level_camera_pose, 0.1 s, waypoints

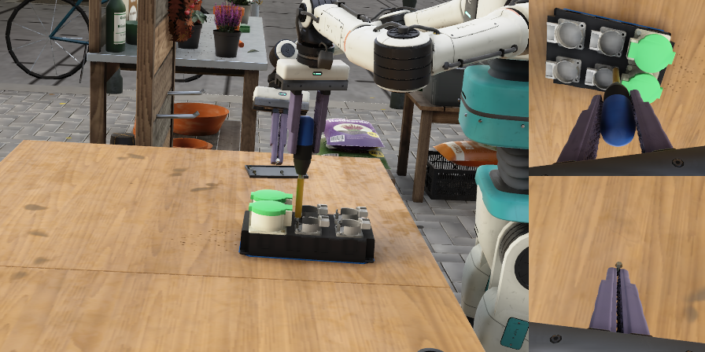R 60 525 1990, -2 88 -48, -100 -6 -8, 3. L 99 405 1642, -4 99 11, -95 0 -31, 36. Base. Camera 1363, 2 27 96, 100 -6 0
R515631748498588452400494492003 L525601661496599511405500469036 B500500500

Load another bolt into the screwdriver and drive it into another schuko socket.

R517631730493571430400493502000 L525603660497599512405500470026
